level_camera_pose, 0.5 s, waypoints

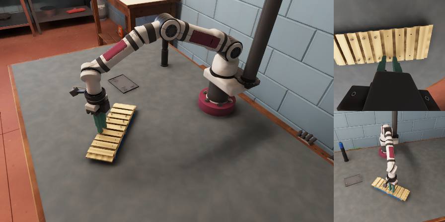R -224 633 619, 0 100 0, -35 0 -94, 18. Camera 685, 3 66 75, 100 -4 0
R444658405500600500465500406018

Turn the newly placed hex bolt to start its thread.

R444659405499600500465500406000
